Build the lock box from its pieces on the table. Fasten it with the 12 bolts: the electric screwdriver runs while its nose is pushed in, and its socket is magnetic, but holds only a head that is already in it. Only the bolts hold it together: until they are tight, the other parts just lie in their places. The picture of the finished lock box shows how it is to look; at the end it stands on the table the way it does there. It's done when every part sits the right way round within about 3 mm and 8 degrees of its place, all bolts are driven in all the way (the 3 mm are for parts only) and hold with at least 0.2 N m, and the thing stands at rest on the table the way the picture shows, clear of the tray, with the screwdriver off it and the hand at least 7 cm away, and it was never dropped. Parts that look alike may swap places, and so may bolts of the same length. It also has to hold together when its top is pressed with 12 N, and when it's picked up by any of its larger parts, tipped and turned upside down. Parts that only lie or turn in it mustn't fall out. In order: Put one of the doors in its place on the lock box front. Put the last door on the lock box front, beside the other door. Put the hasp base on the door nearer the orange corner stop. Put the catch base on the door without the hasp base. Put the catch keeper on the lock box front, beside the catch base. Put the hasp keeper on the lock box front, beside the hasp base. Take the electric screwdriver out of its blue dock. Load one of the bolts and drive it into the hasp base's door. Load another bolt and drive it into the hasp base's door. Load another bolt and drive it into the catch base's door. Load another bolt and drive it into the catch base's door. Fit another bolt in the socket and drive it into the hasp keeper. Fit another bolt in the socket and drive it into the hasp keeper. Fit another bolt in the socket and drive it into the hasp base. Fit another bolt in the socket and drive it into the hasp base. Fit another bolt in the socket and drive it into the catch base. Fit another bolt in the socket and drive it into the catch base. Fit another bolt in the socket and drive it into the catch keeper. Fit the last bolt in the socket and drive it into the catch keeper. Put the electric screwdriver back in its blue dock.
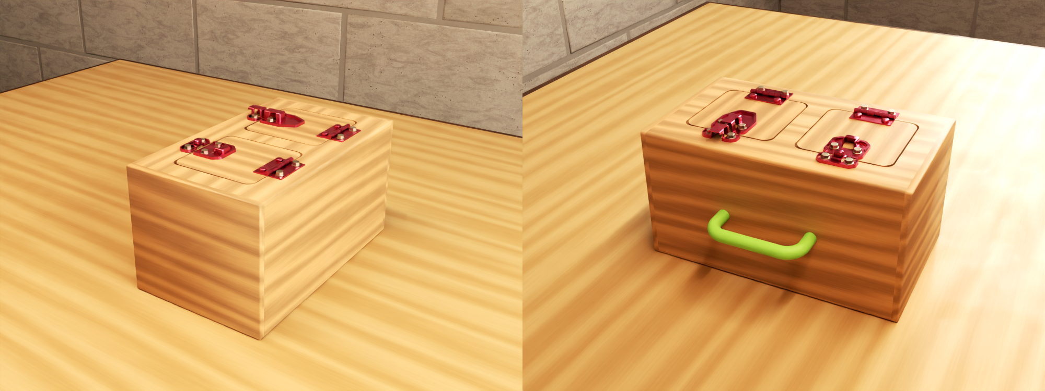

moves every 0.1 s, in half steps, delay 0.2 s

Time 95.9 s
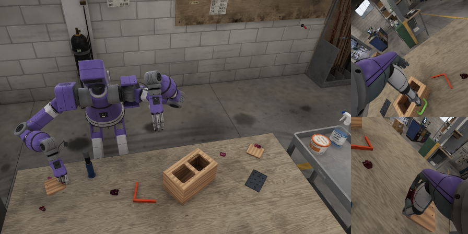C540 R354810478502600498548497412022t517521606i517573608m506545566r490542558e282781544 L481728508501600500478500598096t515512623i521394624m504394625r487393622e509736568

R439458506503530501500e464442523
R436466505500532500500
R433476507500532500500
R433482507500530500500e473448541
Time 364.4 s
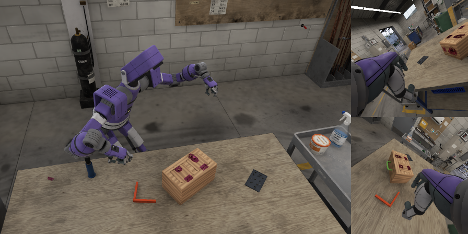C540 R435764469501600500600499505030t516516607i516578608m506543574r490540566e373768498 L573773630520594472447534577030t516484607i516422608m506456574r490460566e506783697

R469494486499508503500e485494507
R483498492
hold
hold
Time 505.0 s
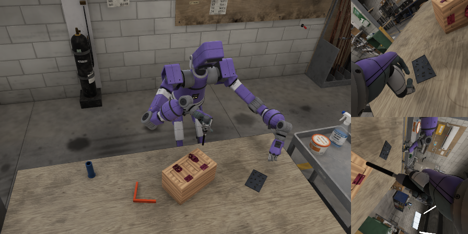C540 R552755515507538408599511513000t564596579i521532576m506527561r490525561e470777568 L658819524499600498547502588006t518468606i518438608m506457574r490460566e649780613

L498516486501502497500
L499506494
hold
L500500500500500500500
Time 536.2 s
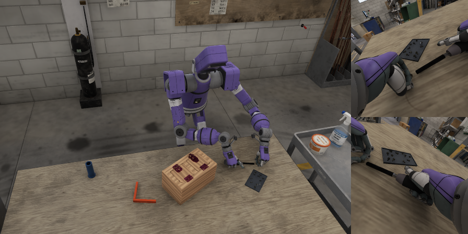C540 R606850535513599504529500404000t564596579i521532577m506527561r489525562e522811583 L649849542474596492481503598000t518459605i519446607m507456563r490457556e651801644

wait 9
R500500500
hold
R500500500
R500500500
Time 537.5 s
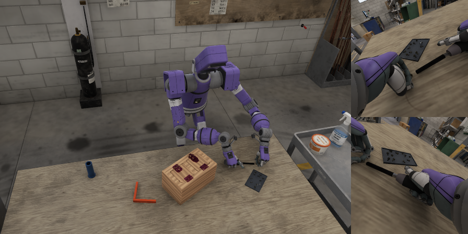C540 R606850535513599504529500404000t564596579i521532577m506527561r489525562e522811583 L650849542474596492481503598000t518459605i519445607m507456563r490457556e651801644

R500502500
hold
R500500500
hold
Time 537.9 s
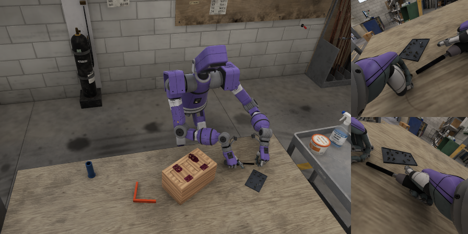C540 R606850535513599504529500404000t564596579i521532577m506527561r489525562e522811583 L650849542474596492481503598000t518459605i519445607m507456563r490457556e651801644

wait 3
Re518512534
L500502500
hold
Lt501497499
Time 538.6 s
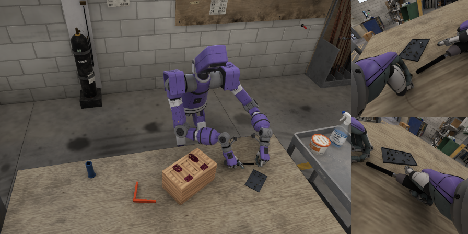C540 R606850535513599505529501404000t564596579i521532577m506527561r489525562e524813587 L650849542474596492481503598000t518459605i519445607m507456563r490457556e651801644

R500500500498500501500
hold
hold
hold
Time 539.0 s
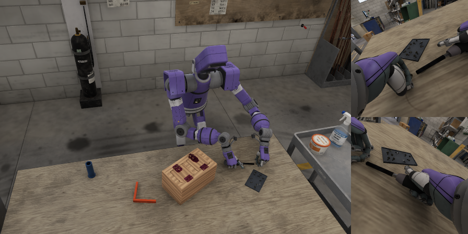C540 R606850535513599504529500404000t564596579i521532577m506527561r489525562e524813587 L650849542474596492481503598000t518459605i519445607m507456563r490457556e651801644

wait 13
Ri501502498m499502501r500502500 Lt500498499i500502499
R504498500i501501497m499502500 Lt500499500i500501500
R508498503i501501496m499503498r500502498e501494488 Lt500501500i500499500
R509498505i500501495r500502497
R508498503e500492485 Lt500501500i500499500
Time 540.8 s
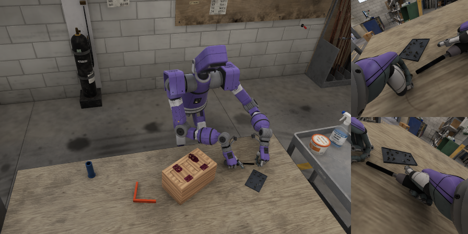C540 R607850535513599504529500404000t564596579i521533577m506528563r489525564e524813586 L650849542474596492481503598000t518459605i519445607m507456563r490457556e651801644

R508498503i500498492m499503497r500503491 L498502501t500501500
R507498501e501492482
Li500499500
R502498499e497492484 Lt500501501
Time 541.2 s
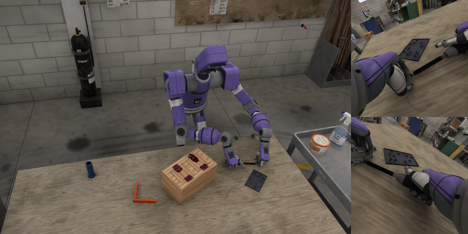C540 R609850536513599504529500404000t564596578i521532576m506528561r489525562e524811584 L649849542474596492481503598000t518460605i519445607m507456563r490457556e651801644

R504498500 Lt500502501
R507498501e501490484 Lt499499502i500503501m500501511r500502510
R509498500 Lt499497502
R506500499r499503493e501490484 L500502500t499502502i500504501
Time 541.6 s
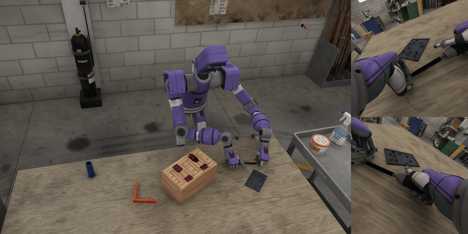C540 R610850536513599504529500404000t564596578i521532575m506527561r489525561e524810581 L649849542474596492481503598000t518460605i519444607m507456564r490457556e651801644

R508498503 Lt501498498i501503498m499499502r500500502
R509498505e503492488 Lm500500499r500500499
R510498502r500503493 Lt501495498i501504498m500500498r500500498
R513498500e508488485 Lm500500498
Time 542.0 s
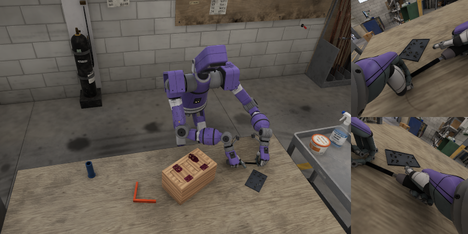C540 R611850536513599504529500404000t564596579i521531575m506527561r489525560e524808578 L650849542474596492481503598000t517460605i519446608m506456574r490459566e651801644

R515498504
R512498508e508490488 Lt501496499m500500499r500500499
R511498506 Li500504498
R507498501501498502500 Lt501498499i500503498
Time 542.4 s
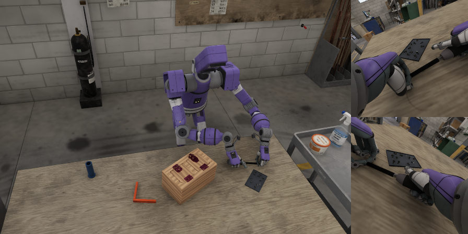C540 R612851536513599504528500404000t564596579i521531575m506527560r489524560e525806576 L650849542474596492481503598000t517459605i519446608m506456572r490459564e651801644

R504498503 Lt500499500i500501500
R498498501 Lt500501500i501500500r500500501
R494498501 Lt500502500i500499500
R488498499 Lt501502500i500498500
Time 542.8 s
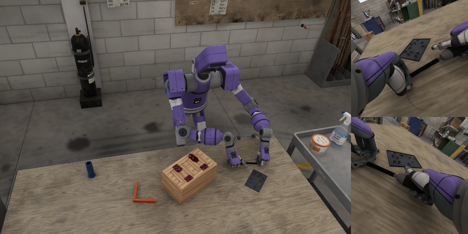C540 R612851536513599504529500404000t564596579i521531575m506527560r489524560e524806575 L650849542474596492481503598000t517459605i519445608m507456571r490459563e651801644

R483496497 Lt501503500i500497500
R479496497 Lt500504500i499495500
R480496496
R486496498 Lt500504501i500496501
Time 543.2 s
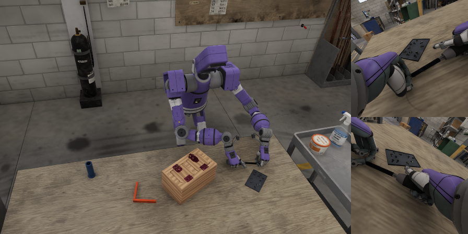C540 R609850536513599504529500404000t564596579i521531575m506527560r489524560e521807575 L650849542474596492481503598000t517462605i519444607m507457571r490459564e651801644

R492496497 Li500497501
R497498499
Li500498502
Lt500504502i499498501m500500503r500500502
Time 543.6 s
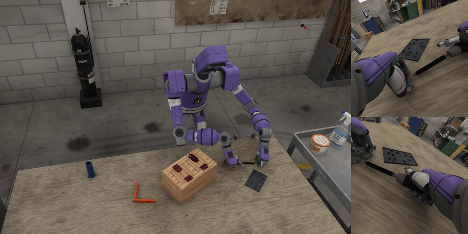C540 R607850535512599504529500404000t564596579i521531575m506527560r489524560e519807574 L649849542474596492481503598001t517464605i519440607m507457571r490459564e651801644

Lt500500501i499501500
Lt501497499i500504498m499500500r500500499
Lt501493498i501507497m500500497r500500497
Lt501493497i501507496
Lt499503502i499497501m500500502r500500502
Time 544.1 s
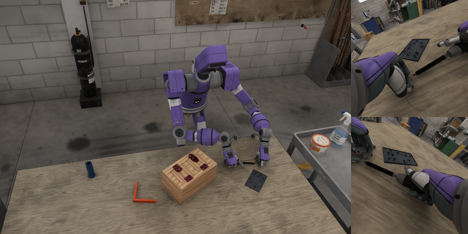C540 R607850535512599504529500404000t564596579i521531575m506527560r489524560e519807574 L649849542474596492481503598000t518464605i518442607m506457573r490459565e651801644

Lt499506503i499495503m500500502
Lm500500502
Lt500505503m500500501
hold
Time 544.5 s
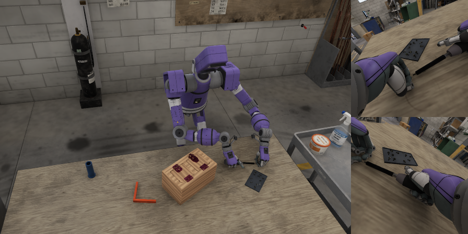C540 R607850535512599504529500404000t564596579i521531575m506527560r489524560e519807574 L649849542474596492481503598000t518463605i518442607m506457573r490460566e651801644

Lt500504503i500498501
hold
Lt499504502
Lt499504502i499500500
Lt499504502
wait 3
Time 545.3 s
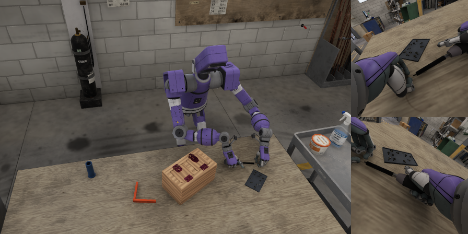C540 R607850535512599504529500404000t564596579i521531575m506527560r489524560e519807574 L650849541474596492481503598002t518466606i518440608m506457574r490459566e651801643

Li500501500
hold
hold
Lt499504503
hold
hold
hold
Lt499504502
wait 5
Lt499503501
hold
hold
Lt499506501i500497499
R496494500 L499500503i500496499
R490486498500498500500 L500494500t499506502
R487476495499494503500 L498486492i500499500
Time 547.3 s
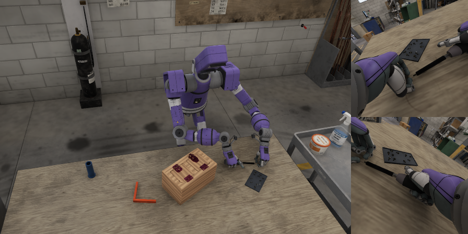C540 R607850535512599504529500404000t564596579i521531575m506527560r489524560e519807574 L649849542474596492481503598005t517468606i518439608m506457574r490459566e651801644

R484466490499490507500 L493480481t500500501
R481452487498486510500 L488478464500502500500t501497499
R481440487497480512500e486470460 L484478446
R482432484494474516500 L479478431
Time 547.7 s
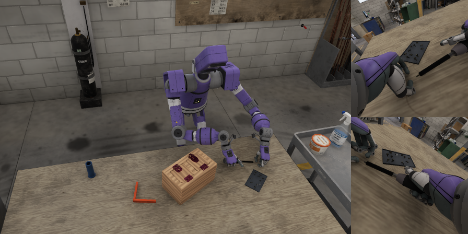C540 R603844534509600504534500406000t564596579i521531575m506527560r489524560e516805571 L648846539474596493481503598010t517472608i518437607m506457574r490459566e651801639

R483426482493470519500 L475482417502502499500
R483424482493470519500 L471484410
R484424481491470519500 L472486412
R485426483491470518500 L477488427500500500500
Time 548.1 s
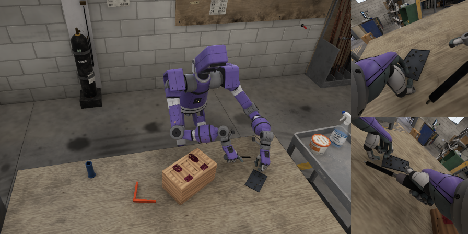C540 R599829530496600499552501415000t564596579i521531575m506527560r489524560e514797561 L644841523474596494483502599007t518469606i518437607m506457574r490459566e647801621

R483424483490470516500 L482490442
R482426484490470516500e491450462 L489494463499500498500
R483424483488470517500 L493496479
R483422483487470515500 L496498491500500500500
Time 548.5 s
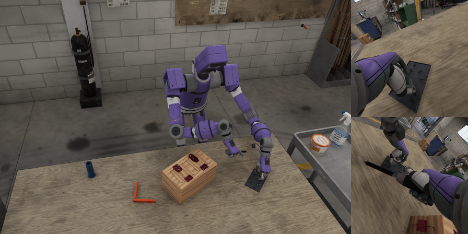C540 R595814526485598489570503429000t564596579i521531575m506527561r489524560e513787553 L639839508473596495483501599007t518469606i518437607m506457574r490459566e642798608

R482424486486470513500
R480426485486470513500
R479428483485470511500
R478426481485470509500
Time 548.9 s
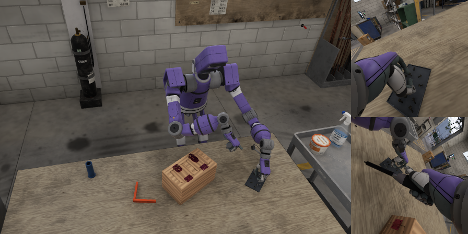C540 R591797522478594474584504446000t564596579i521531575m506527561r489524560e511777547 L638839506474596495484501599007t518469606i518437607m506457574r490459566e641798607

R475432479483470510500
R470444474482470508500i500499494
R462456467484472508500
R455464459483472506500e437474496
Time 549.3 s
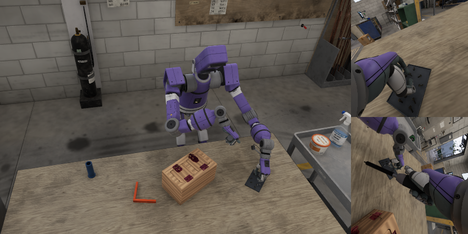C540 R585782517479588457594506466000t564596578i521531575m506527561r489524560e504768544 L638839506474596495483501599007t518469606i518437607m506457574r490459566e641798607

R450472455483470506500
R447474452480470505500
R443476449481470502500 L500500500
R444478451481470502500
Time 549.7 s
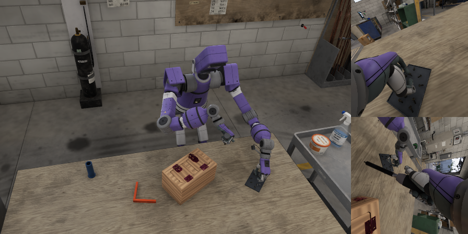C540 R576775507486579441599508487000t564596579i521531574m506527561r489524560e490764544 L638839506474596495483501599007t518469606i518437607m506457574r490459566e641798607

R443476449480470500500
R443478449482470499500
R443478449482470499500
R442480447479468499500
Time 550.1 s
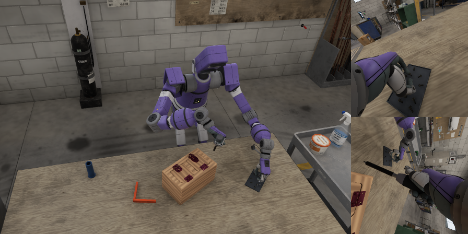C540 R564769496500569428599508508000t564596579i521531574m506527561r489524560e476762548 L638839506474596495483501599007t518469606i518437607m506457574r490459566e641798607

R442482447480468496500
R442488447482470495500
R441492444480470496500
R441496444480470494500
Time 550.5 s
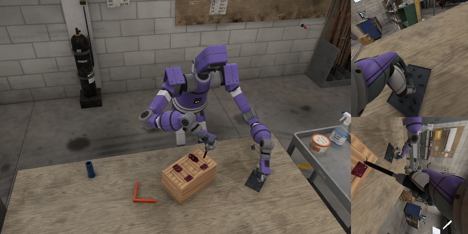C540 R553765484519558421595509530000t564596579i521531574m506527561r489524560e466762553 L638839506474596495483501599007t518469606i518437607m506457574r490459566e641798607

R442500446481470493500
R446506450483472492500
R456508459486478493500r500503493
R467510467489482494500
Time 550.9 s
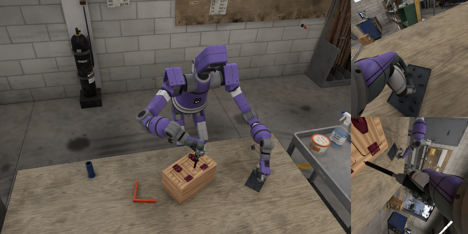C540 R541764472540545420587510549000t564596578i521531574m506527561r489524560e466765554 L638839506474596495483501599007t518469606i518437607m506457574r490459566e641798607

R477510480494488496500
R488510488497494499500i501499494
R496506495
hold
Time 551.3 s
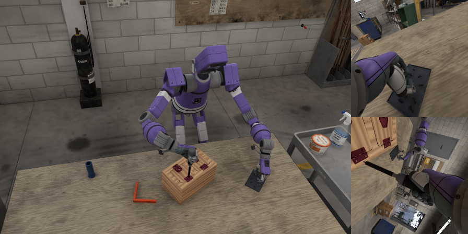C540 R535766466551537423581510558000t564596578i521531574m506527560r489524560e469766553 L638839506474596495483501599007t518469606i518437607m506457574r490459566e641798607

Ri500499494
R498500501
hold
hold
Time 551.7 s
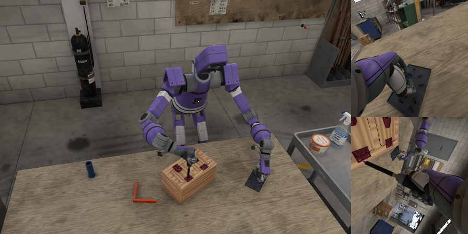C540 R534767466551537423581511558000t564596578i521531574m506527560r489524559e469766553 L638839506474596495483501599007t518469606i518437607m506457574r490459566e641798607

hold
hold
hold
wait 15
R500502500
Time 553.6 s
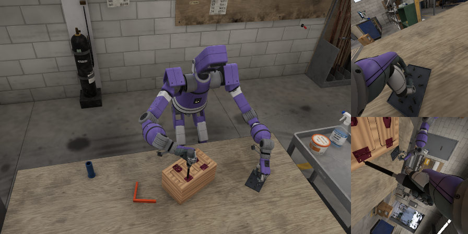C540 R534767465551537423581511558000t564596578i521531574m506527560r489524559e469766553 L638839506474596495483501599007t518469606i518437607m506457574r490459566e641798607

R502506499
R502508499
R500508500
R498508501
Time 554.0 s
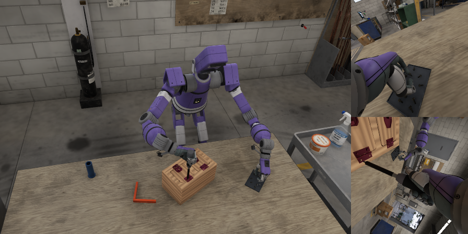C540 R534768465551537423581511558000t564596578i521531574m506527560r489524559e469767553 L638839506474596495483501599007t518469606i518437607m506457574r490459566e641798607

R501506502
R501504502
R500504500
R500504500
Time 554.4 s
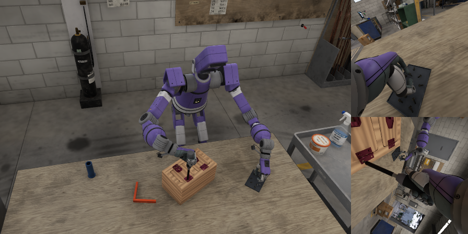C540 R534770465551537423581511558000t564596578i521531574m506527560r489524559e469768553 L638839506474596495483501599007t518469606i518437607m506457574r490459566e641798607

R500504500
R498504501
R498504501
R500498500
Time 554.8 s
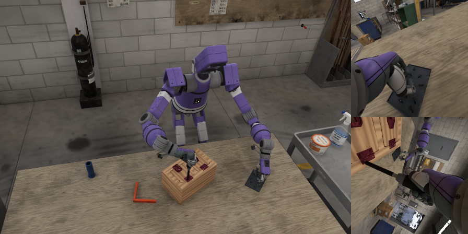C540 R534771465551537423581511558000t564596578i521531574m506527560r489524559e469768553 L638839506474596495483501599007t518469606i518437607m506457574r490459566e641798607

hold
hold
hold
hold
hold
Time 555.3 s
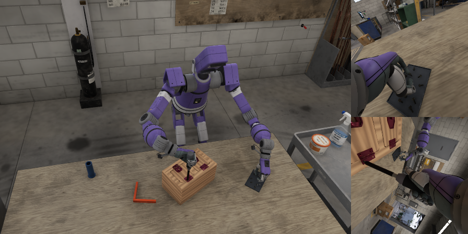C540 R534771465551537423581511558000t564596578i521531574m506527560r489524559e469768553 L638839506474596495483501599007t518469606i518437607m506457574r490459566e641798607

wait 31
R502500504
R504502505
hold
R501502502
hold
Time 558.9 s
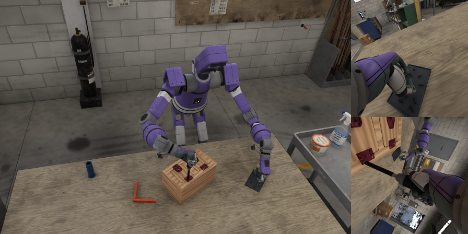C540 R535771466551537422581511558000t564596578i521530574m506527560r489524559e469768553 L638839506474596495483501599007t518469606i518437607m506457574r490459566e641798607

R498502501
R497502499
R498500496
hold
R503500496
R504500500
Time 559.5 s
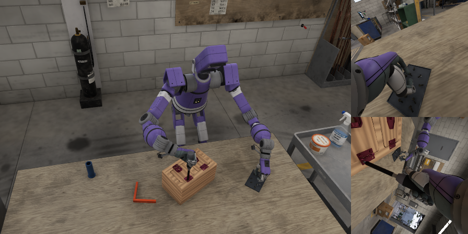C540 R535771465551537423580511558000t564596578i521530574m506527560r489524559e469768553 L638839506474596495483501599007t518469606i518437607m506457574r490459566e641798607

R504498503
Ri500499494
R498498501
hold
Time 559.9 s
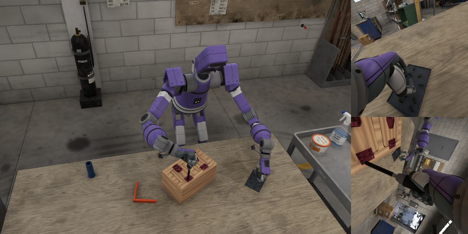C540 R535771466551538423580511558000t565596578i521530574m506527560r489524559e469768553 L638839506474596495483501599007t518469606i518437607m506457574r490459566e641798607

R498500501
hold
hold
hold
Re540542497
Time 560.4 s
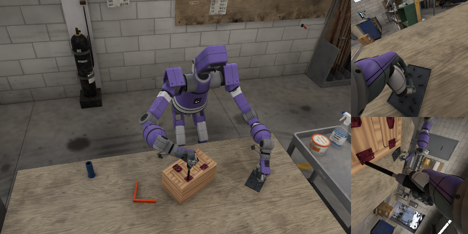C540 R535771466551537423581511558000t564596578i521530574m506527560r489524559e469768553 L638839506474596495483501599007t518469606i518437607m506457574r490459566e641798607

hold
hold
hold
hold
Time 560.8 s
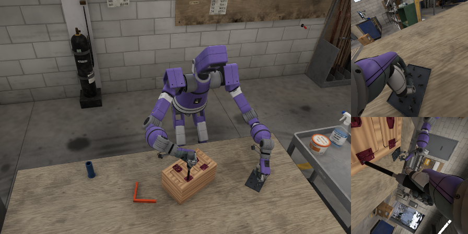C540 R535771466551537423581511558000t565596578i521530573m506527560r489524559e474773553 L639839506474596495483501599007t518469606i518437607m506457574r490459566e641798607

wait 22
R499500498
R502500495
R503498496
R503500501
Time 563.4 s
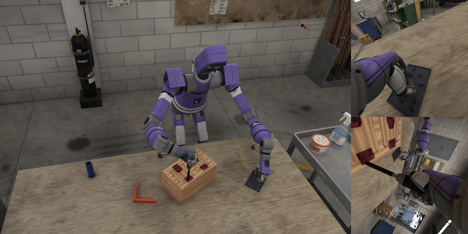C540 R535771465551537423581510558000t564596578i521530573m506527560r489524559e475773552 L638839506474596495483501599007t518469606i518437607m506457574r490459566e641798607

R500498504
R498498505
R497500504
R496502500
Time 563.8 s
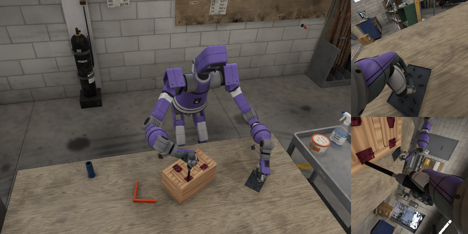C540 R535771465551537423581511558000t565596578i521530573m506527560r489524559e474774553 L638839506474596495483501599007t518469606i518437607m506457574r490459566e641798607

R496500497
R498500496
R501500497
R504500498
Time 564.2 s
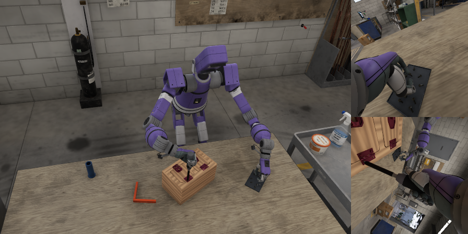C540 R535772465551537422581511558000t565596578i521530573m506527560r489524559e475774553 L638839506474596495483501599007t518469606i518437607m506457574r490459566e641798607

R504500500
R505502502
R503502505
R499502507
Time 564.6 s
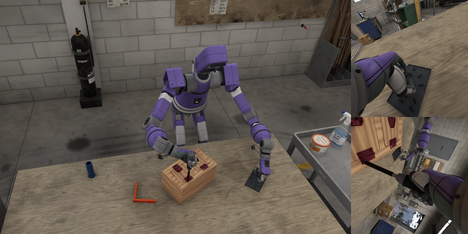C540 R535772465551537422581511558000t565596578i521530573m506527560r489524559e475774552 L638839506474596495483501599007t518469606i518437607m506457574r490459566e641798607

R495502504
R494502501
R495502498
R496502495
